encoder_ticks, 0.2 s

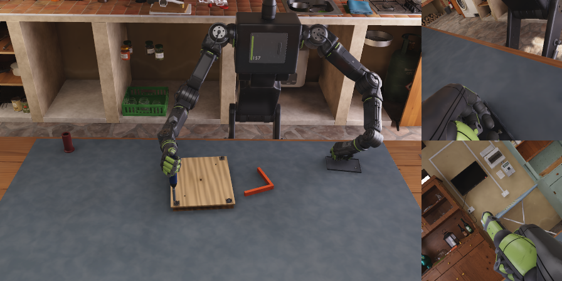R joints 38 26 -6 50 124 -25 -24, 723 -336 252, 65 75 -10, 75 -62 23, 0, tips 65 95 80, 23 40 65, 5 41 70, -11 39 72, -29 44 70. L joints 33 51 -52 70 99 -90 -104, 344 338 9, -21 5 -98, 40 92 -4, 0, tips 18 -37 106, 18 -57 108, 7 -43 74, -10 -41 66, -21 -39 60. Torso joints 474. Base. Camera 1916 -252 1201, -82 0 -57, 0 100 1
2480,2341,1975,2616,3463,1762,1778,0,65,95,80,23,40,65,5,41,70,-11,39,72,-29,44,70,2428,2632,1457,2841,3171,1019,863,0,18,-37,106,18,-57,108,7,-43,74,-10,-41,66,-21,-39,60,474,0,0,2048

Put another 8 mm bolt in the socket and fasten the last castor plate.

2481,2344,1969,2619,3460,1765,1785,0,64,95,79,23,41,61,5,43,66,-12,40,66,-29,44,69,2423,2629,1457,2834,3170,1025,858,0,17,-37,106,18,-58,108,6,-43,74,-10,-40,65,-21,-39,59,474,0,0,2048
